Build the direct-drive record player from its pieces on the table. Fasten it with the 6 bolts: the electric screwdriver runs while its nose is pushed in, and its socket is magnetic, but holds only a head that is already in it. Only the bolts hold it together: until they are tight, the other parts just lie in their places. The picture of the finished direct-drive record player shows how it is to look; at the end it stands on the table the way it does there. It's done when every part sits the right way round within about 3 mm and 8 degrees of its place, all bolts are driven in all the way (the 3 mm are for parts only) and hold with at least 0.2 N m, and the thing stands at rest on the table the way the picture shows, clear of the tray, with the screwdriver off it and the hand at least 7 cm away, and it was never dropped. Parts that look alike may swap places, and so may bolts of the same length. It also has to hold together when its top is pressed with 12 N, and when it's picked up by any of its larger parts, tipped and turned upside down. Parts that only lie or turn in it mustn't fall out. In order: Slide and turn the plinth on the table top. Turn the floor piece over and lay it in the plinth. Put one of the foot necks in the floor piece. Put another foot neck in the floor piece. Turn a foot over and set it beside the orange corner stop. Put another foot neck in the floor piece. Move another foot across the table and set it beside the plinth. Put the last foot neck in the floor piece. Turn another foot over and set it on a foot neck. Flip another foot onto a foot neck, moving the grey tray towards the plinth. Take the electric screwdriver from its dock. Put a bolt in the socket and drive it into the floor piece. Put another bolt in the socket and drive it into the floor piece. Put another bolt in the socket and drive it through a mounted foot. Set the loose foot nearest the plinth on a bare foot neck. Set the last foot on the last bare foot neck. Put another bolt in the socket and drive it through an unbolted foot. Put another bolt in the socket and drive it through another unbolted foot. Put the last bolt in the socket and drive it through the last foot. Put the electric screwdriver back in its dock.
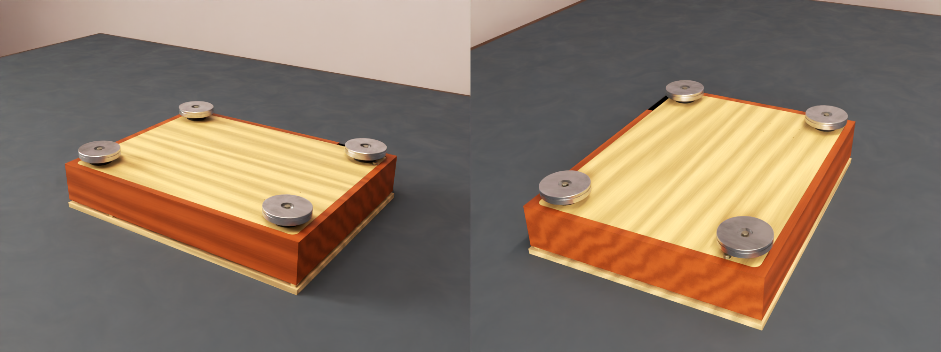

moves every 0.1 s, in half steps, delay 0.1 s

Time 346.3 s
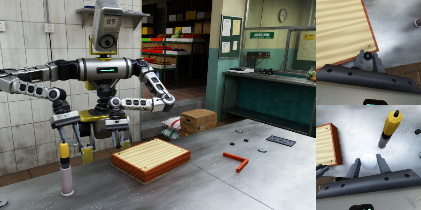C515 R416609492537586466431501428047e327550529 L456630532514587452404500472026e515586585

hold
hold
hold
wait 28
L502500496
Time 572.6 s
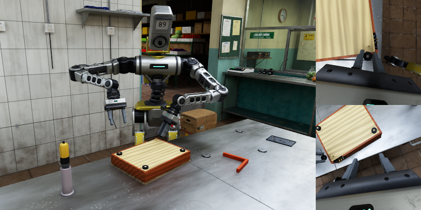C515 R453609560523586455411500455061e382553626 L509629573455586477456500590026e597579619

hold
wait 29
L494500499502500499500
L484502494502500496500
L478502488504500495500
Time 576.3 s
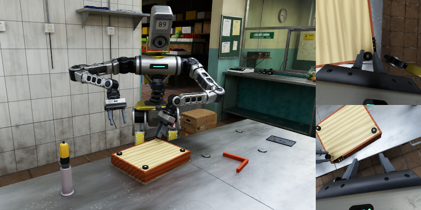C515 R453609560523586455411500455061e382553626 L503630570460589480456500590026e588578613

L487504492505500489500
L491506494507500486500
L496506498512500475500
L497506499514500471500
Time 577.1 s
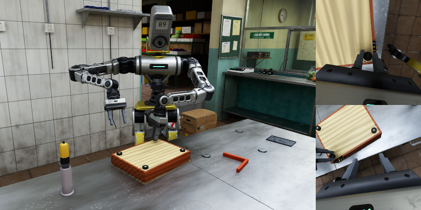C515 R453609560523586455411500455061e382553626 L500633569484598492456500590026e573574605

L506502501500500500500
L507502503501500502500
L503502505499500506500
L503502505495500511500
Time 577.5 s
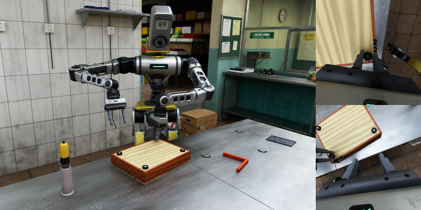C515 R453609560523586455411501455061e382553626 L501633569483598492456500590026e575574606

L503500505491500516500
L504500502490500521500
L504502502489500527500
L504502502489500527500
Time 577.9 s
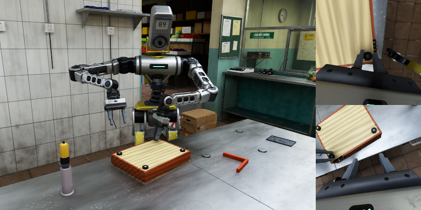C515 R453609560523586455411501455061e382553626 L501633569469594485456500590026e584578610

L501504502488500522500
L500504500491500516500e526508517
L498504501496500508500
hold
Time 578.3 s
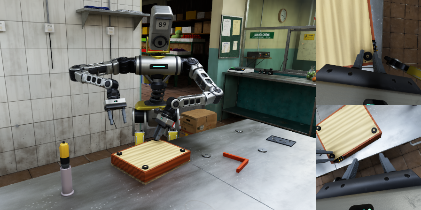C515 R453609560523586455411500455061e382553626 L501633569456587478456500590026e590580614

L498502501
hold
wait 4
L500502500501500502515
hold
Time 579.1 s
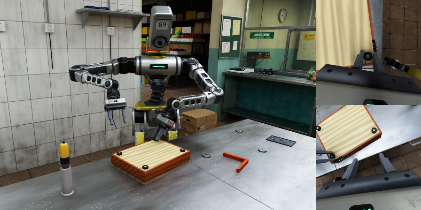C515 R453609560523586455411500455061e382553626 L501634569455587478456500590038e590580614

hold
hold
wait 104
L503496501
L514476500
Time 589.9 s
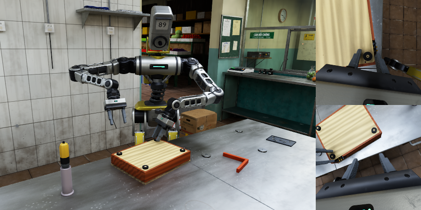C515 R453609560523586455411500455061e382553626 L501634569455587478456500590041e590580615

L532458500500496500503
L562464502500490500500
L590480505500486500503
L600496502500486500500
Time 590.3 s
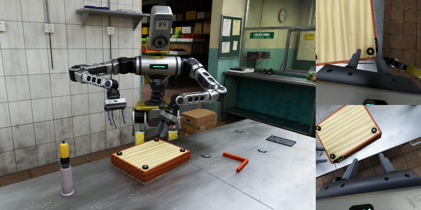C515 R453609560523586455411501455061e382553626 L511627570456587476451500587047e601576619

L598504499500484500503
L598508499502484499500
L601508499500484500503
L601508499500484500500
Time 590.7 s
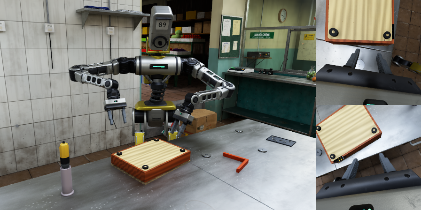C515 R453609560523586455411501455061e382553626 L533628569460587471441500581053e614572631

L599510501500484500503
L598506499500484500500
L599506501500484500503e535468549
L602506501500484500500
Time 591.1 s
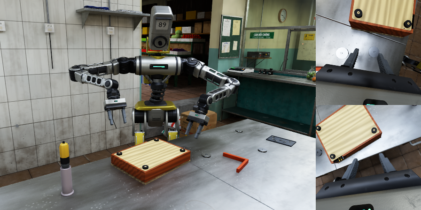C515 R453609560523586455411500455061e382553626 L555629570463587466432500573059e623567643

L602506504500484500500
L600506502502484499500
L599504501502484499505
L600504498500484500500
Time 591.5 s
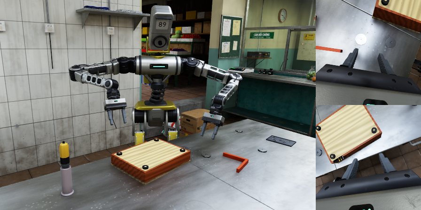C515 R453609560523586455411500455061e382553626 L578630570468587462423500564064e628561653

L601506499500484500503
L599506501500484500500
L600504502499484498503
L602506504499484498500
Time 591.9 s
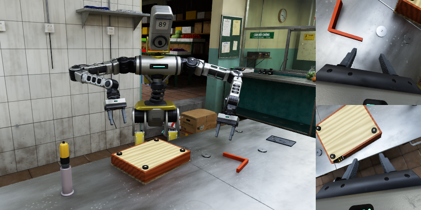C515 R453609560523586455411500455061e382553626 L600631570473587458416500554070e631558659

L602508504500484500503
L602506504500484500500
L600506502500484500503
L599504501500482500500
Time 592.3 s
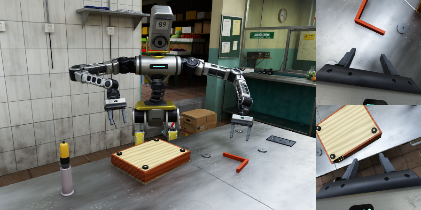C515 R453609560523586455411500455061e382553626 L622633571478587455410500544076e631557661

L598506502500482500500
L596512503502486499500
L590516502502486499503
L569524502499490498500
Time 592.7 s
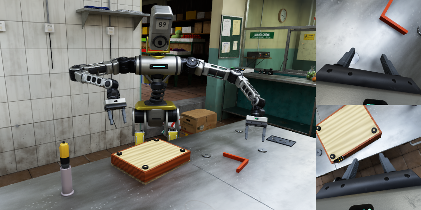C515 R453609560523586455411500455061e382553626 L643635571483587453406499533079e630560659

L542530501499494498500
L519522499
hold
hold
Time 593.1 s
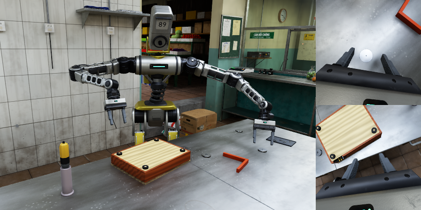C515 R453609560523586455411500455061e382553626 L651639571485587452404500529079e629563656

hold
hold
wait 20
L500506500500500500485
L501522502
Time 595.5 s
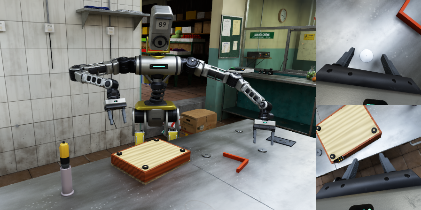C515 R453609560523586455411500455061e382553626 L651640571486587452404500529077e629563656

L501534502500500500483
L502532499
L502524499
L500520500
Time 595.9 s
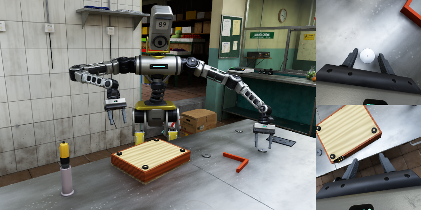C515 R453609560523586455411500455061e382553626 L651646571485587452404500529060e627567653

L500514500
hold
L500502500
L501500502500498500460
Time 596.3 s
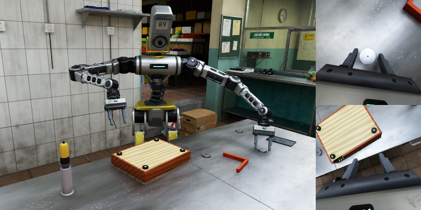C515 R453609560523586455411500455061e382553626 L651648571486587452404500529060e626568653

L500500500500498500460
L500500500500500500460
L500500500500502500490
L500500500500500500490
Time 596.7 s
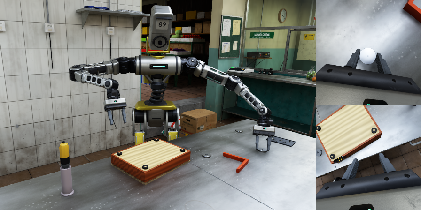C515 R453609560523586455411500455061e382553626 L652648571486587452404500529047e626568653

L500500500500500500490
hold
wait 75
R509498499504504495504 L494492499
R535492498515512480500 L481468496498502504500e513474513
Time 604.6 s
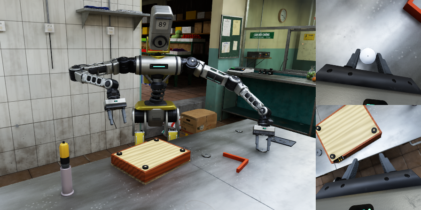C515 R454609560524587456410502456065e383553626 L651647571486587452404500529047e627568653

R558484497525522466500 L459448494496508512500
R570482496531528460500 L425446493492518527500
R574480496533530456500 L398454492488528539500
R578480493536530457500 L388460491487530545500
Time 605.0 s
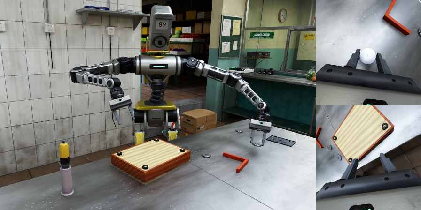C515 R468605559542585469409536478065e387556619 L636637570465580451410485541047e629563657

R577480492539530457503 L383460492484530547500
R575480493540530459500 L383462492482528548500
R574478491539530462505 L386462492484526547500
R571478491540530463500 L389462493484522547500
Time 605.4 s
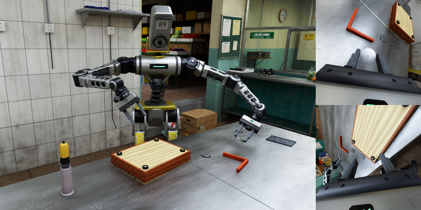C515 R485601557561577481424564513069e394560611 L611628568431555454430463561047e627569655

R571478491542530462503 L392462493484520547500
R570478489543528464500 L393462495484518547500
R567478489543528466500 L395462494484516547500
R558482492539524471500 L397460490486512548500e472542480
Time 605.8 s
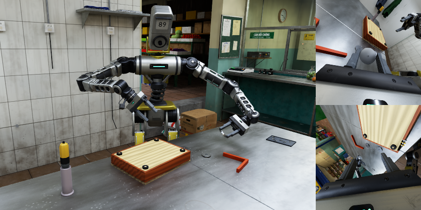C515 R500596555577563489450571550072e401565606 L587620567411521460455450574047e622578652

R544484494530518477500 L397460487488508547500
R524492496517510486500 L400460491490504546500
R506498498505502497504 L402462491491502544500
L406464489493500543500
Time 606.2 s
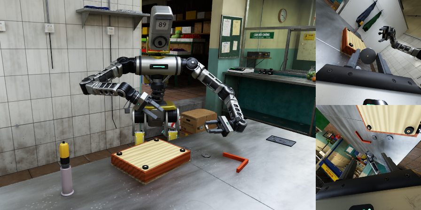C515 R506594554583555491462567564076e405568604 L565611564408486464477445580047e614588649

R498500501498500501497 L405466487496496541500
L402466487500492539500
R500500500 L403464488503490537500
L405464487506488534500e447542504
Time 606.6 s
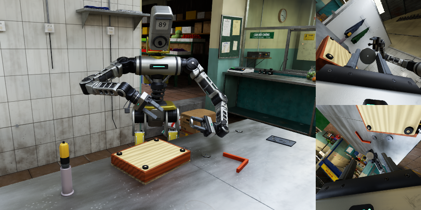C515 R506594554582556491462567564073e405568604 L544604562418459459490440580047e603599649

L407466488507486532500
L406468489512484528500
L412470487513484523500
L430476489511486517500
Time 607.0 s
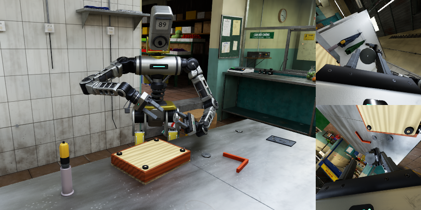C515 R506594554582556491462567564073e405568604 L524596559434447447495433574047e589608651

L452486494509490510500
L478492496506496506500
L494498499
hold
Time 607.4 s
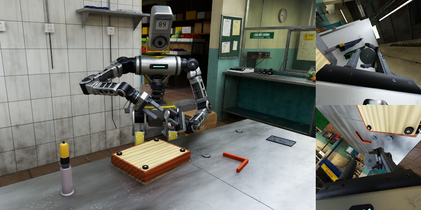C515 R506594554582556491462567564073e405568604 L517594558439446442496429570047e583611653

hold
hold
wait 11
R508502504500500500491
R524508510
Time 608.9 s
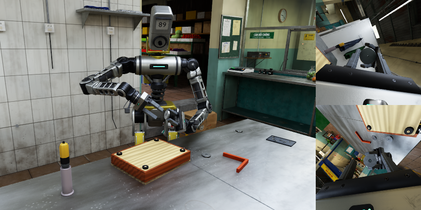C515 R507594554582556491462567564064e405568604 L517594558439446442495429571047e583611653

R535510513500500500496
R534510511
R527506508
R520504508
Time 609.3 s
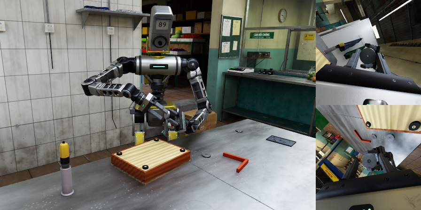C515 R514596557582556491462567564060e409569602 L517594558439446442495429571047e583611653

R513502505
hold
hold
R499500498500500500460
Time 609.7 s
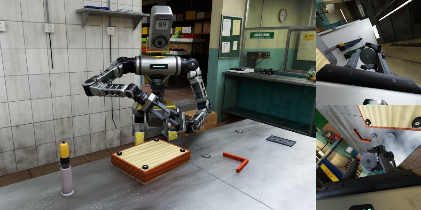C515 R515596557582556491462567564060e409569601 L517594558439446442496429571047e583611653

R499500498500500500460
R500500500500500500460
R500500500500500500490
R500500500500500500490
R500500500500500500490
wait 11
L500500500500500500518
hold
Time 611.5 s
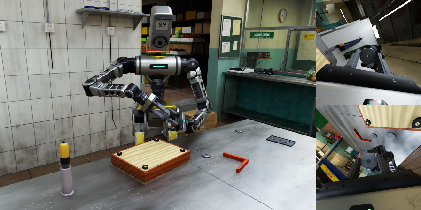C515 R515596557582556491462567564047e410569601 L517594558439446442495429571047e583611653

hold
hold
L504500502
L522506507
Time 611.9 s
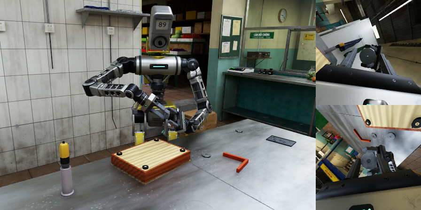C515 R515596557582556491462567564047e410569601 L517594558439446442495429571065e583610653

L542512513
L557518520
L561518522
L552514516
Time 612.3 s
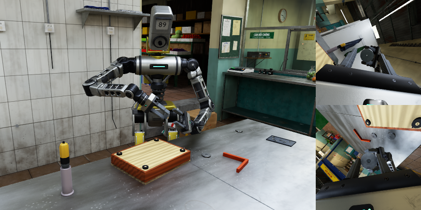C515 R515596557582556491462567564047e410569601 L529598562439446442495429570065e590609658

L536510510
Le513494501
hold
L500500500
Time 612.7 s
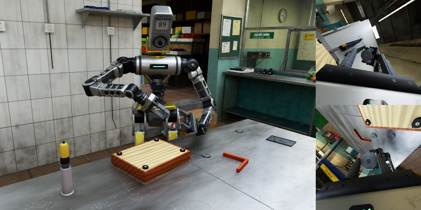C515 R515596557582556491462567564047e410569601 L533599563439446442496429571065e593608659

R500500500
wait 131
L503496501
L510478508502506499500
L521466520507516496505
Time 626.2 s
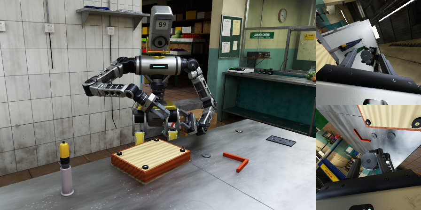C515 R515596557582556491462567564047e410569601 L534597564438447443496429570065e595607659

L535478537515534490500
L546500551523550484497
L552516556530554480500
L554526555535552477500
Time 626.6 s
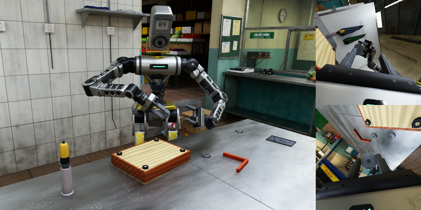C515 R515596557582556491462567564047e410569601 L543596573417463459509418557067e614591659

L553532554538546474500
L552532552542542469500
L553530554545536467500
L555530552546530464503
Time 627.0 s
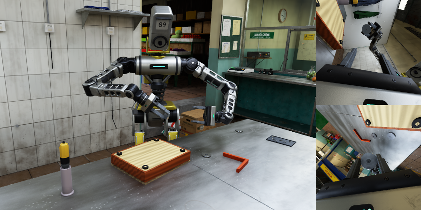C515 R515596557582556491462567564047e410569601 L555602585402493480502403526067e625575659

L555532552548526460500
L556532551550520459500
L559528552549514458500
L559526552547508456500
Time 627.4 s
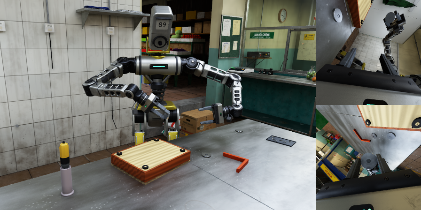C515 R515596557582556491462567564047e410569601 L568609596404527499473404491070e630562661

L560526549546502454500
L560528546545498453505
L560528546544494451500
L559528545541488450500
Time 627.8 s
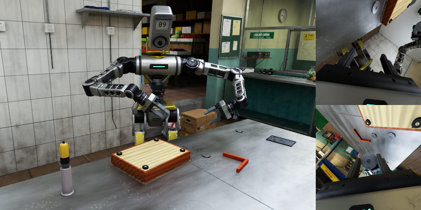C515 R515596557582556491462567564047e410569601 L581615607419557512443428461075e632554666

L562526545537484448500
L564524548535480448500
L561522548532476447500
L561522548529472447500
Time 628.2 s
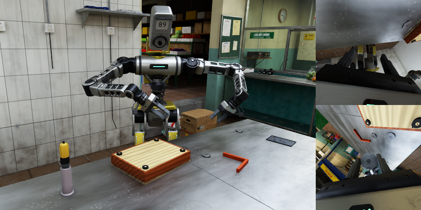C515 R515596557582556491462567564047e410569601 L595620617444581520430467436075e633547672

L565522546525468447500
L566522545519466446500
L565522543515466447500
L565522543512464446504
